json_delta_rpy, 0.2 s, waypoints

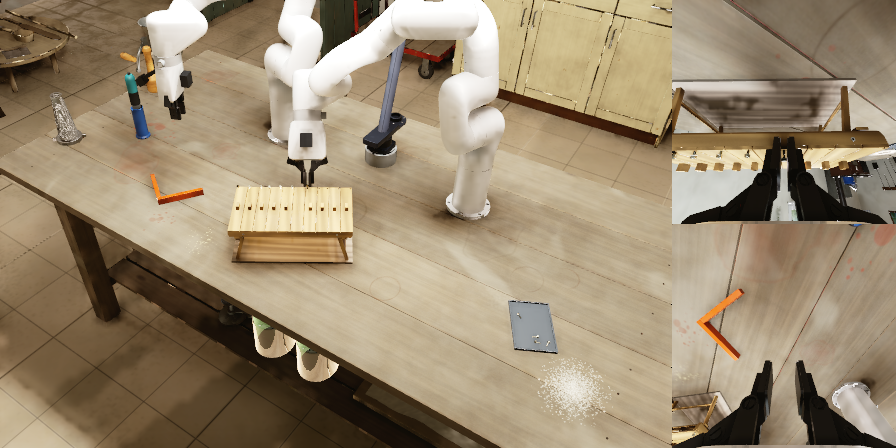R 371 -480 200, 0 0 -100, -92 -39 0, 24. L 355 -22 135, 44 31 -84, -56 83 1, 6. Camera 1419 793 1126, -63 -42 -65, -56 83 0

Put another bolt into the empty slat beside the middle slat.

{"right": {"position": {"x": -0.1, "y": 0.0, "z": 0.0}}, "left": {"position": {"x": 0.0, "y": 0.0, "z": -2.0}, "rotation": {"roll": 0.1, "pitch": 0.0, "yaw": 0.0}, "grip": 0.05}}
